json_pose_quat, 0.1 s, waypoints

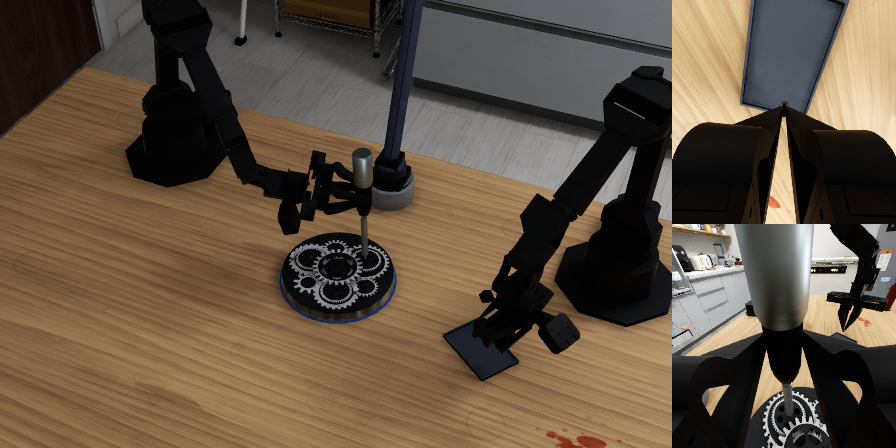R 217 35 187, -31 94 -17, 95 32 2, 29. L 329 336 44, -1 -4 -100, -91 41 -1, 2. Camera 1323 502 1231, -66 -31 -68, -41 91 -1
{"right": {"position": [0.217, 0.035, 0.187], "rotation": [0.517, -0.442, -0.626, -0.382], "gripper": 0.029}, "left": {"position": [0.329, 0.336, 0.044], "rotation": [0.014, 0.541, -0.841, 0.015], "gripper": 0.002}}

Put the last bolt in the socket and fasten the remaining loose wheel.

{"right": {"position": [0.216, 0.033, 0.184], "rotation": [0.520, -0.437, -0.625, -0.385], "gripper": 0.025}, "left": {"position": [0.339, 0.355, 0.046], "rotation": [-0.038, 0.359, -0.932, -0.046], "gripper": 0.000}}
